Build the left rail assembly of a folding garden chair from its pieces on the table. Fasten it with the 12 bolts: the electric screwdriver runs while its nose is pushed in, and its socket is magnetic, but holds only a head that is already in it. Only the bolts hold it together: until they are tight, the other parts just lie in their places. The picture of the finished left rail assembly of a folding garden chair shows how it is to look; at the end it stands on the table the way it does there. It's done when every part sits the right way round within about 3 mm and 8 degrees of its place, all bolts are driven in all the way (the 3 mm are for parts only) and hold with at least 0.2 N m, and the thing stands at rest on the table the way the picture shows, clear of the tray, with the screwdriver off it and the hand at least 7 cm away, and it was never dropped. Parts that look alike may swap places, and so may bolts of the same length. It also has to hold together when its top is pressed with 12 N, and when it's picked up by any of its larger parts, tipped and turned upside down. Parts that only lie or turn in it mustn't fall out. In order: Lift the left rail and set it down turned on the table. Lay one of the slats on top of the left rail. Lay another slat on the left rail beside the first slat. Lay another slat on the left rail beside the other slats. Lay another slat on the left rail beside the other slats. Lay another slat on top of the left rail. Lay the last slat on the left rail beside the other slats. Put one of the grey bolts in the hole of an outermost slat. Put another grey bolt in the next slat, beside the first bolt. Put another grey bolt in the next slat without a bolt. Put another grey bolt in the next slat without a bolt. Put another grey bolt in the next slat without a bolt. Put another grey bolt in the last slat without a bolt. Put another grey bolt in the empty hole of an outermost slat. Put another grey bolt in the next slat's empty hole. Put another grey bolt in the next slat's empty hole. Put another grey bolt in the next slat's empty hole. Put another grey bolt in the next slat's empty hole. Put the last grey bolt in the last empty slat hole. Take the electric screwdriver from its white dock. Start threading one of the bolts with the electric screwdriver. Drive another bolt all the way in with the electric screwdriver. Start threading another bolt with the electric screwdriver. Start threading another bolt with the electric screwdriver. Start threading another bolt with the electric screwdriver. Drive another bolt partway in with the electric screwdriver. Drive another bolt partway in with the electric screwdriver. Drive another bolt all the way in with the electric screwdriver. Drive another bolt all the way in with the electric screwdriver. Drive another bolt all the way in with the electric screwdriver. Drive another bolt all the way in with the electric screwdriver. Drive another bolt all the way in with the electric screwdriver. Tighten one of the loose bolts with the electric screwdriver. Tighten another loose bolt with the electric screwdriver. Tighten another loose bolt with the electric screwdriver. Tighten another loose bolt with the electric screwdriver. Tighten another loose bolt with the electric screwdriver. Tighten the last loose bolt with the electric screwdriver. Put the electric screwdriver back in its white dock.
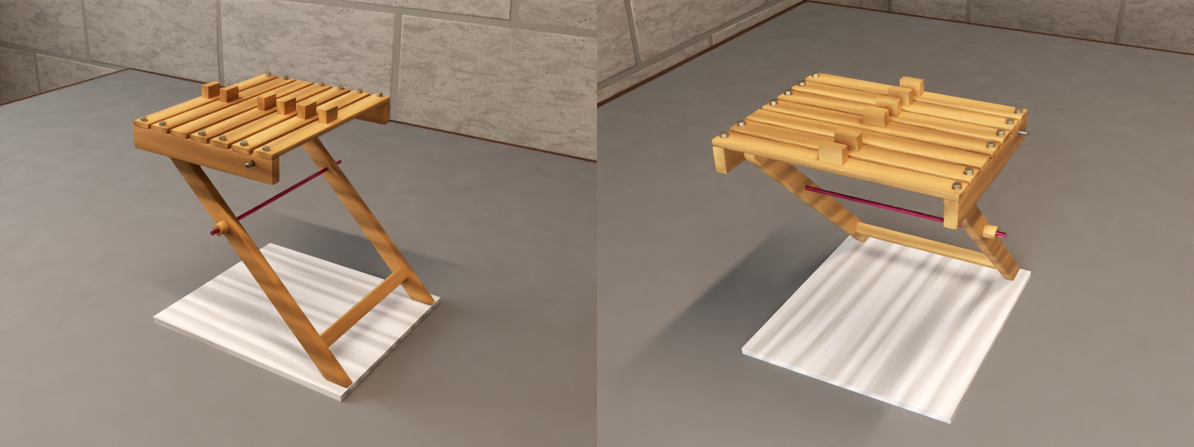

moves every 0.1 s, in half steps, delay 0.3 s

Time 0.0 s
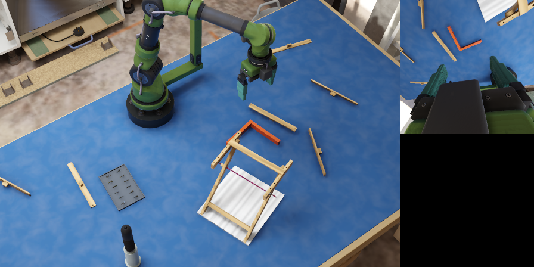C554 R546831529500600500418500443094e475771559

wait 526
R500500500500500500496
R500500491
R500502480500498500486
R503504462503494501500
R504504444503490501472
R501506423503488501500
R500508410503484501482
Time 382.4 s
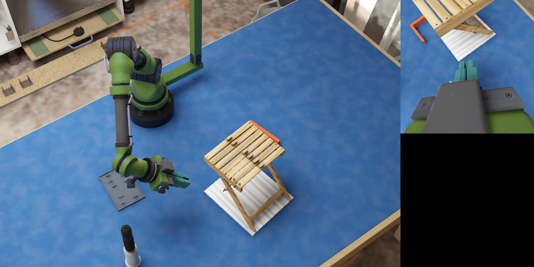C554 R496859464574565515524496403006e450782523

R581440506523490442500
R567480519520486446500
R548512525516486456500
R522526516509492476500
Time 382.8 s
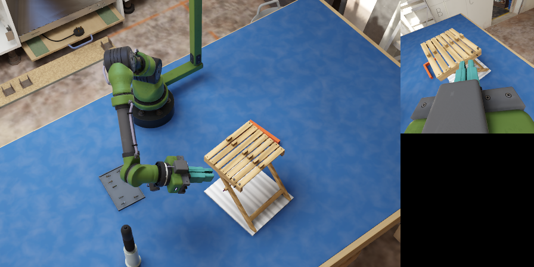C554 R514841460593530521523500403006e449788516

R507524506
R501514502
hold
hold
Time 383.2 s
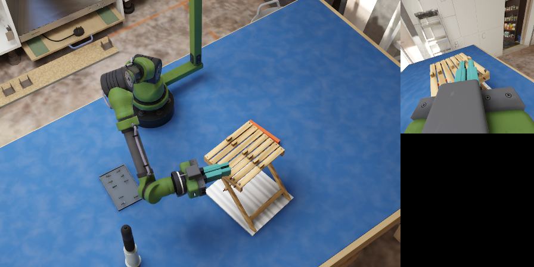C554 R525840464595498531531503405006e447798506

hold
hold
hold
hold
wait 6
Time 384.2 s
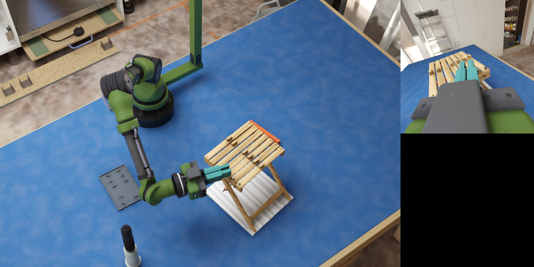C554 R525842464595498531531503405006e447799506

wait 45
R500502500
R501504497
R501506497
R500506500
R500506500
hold
R500504500
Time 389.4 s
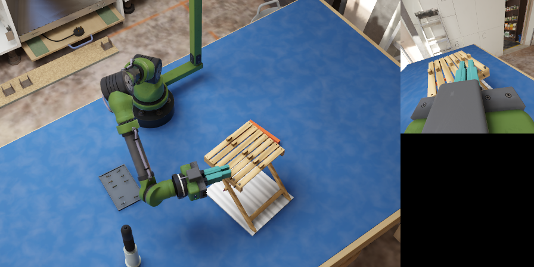C554 R525843464595498531531503405006e447799505

hold
R500502500
hold
R500502500
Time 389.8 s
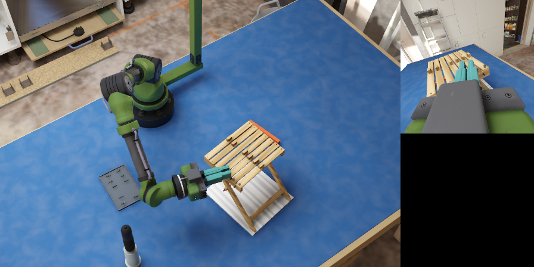C554 R525844464595498531531503405006e447800505

hold
R500502500
hold
hold
R500502500
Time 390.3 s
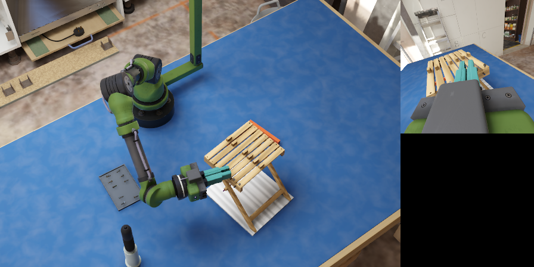C554 R525844464595498531531503405006e447800505

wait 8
R500502500
R500504500
hold
R500502500
